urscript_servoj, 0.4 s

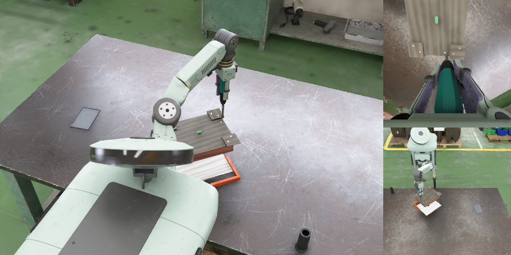R joints -29 122 96 48 63 107 -156, 842 24 334, 0 0 -100, 71 71 0, 27. Torso joints 616. Base. Camera -468 -399 1448, 67 29 -69, 39 -92 -1
servoj([-0.5025, 2.1211, 1.6702, 0.8293, 1.0911, 1.8658, -2.7263])
rq_move(198)
set_torso([0.616])
set_base([0.000, 0.000, 0.0000])

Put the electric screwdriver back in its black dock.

servoj([-0.5023, 2.1224, 1.6699, 0.8279, 1.0909, 1.8672, -2.7257])
rq_move(255)
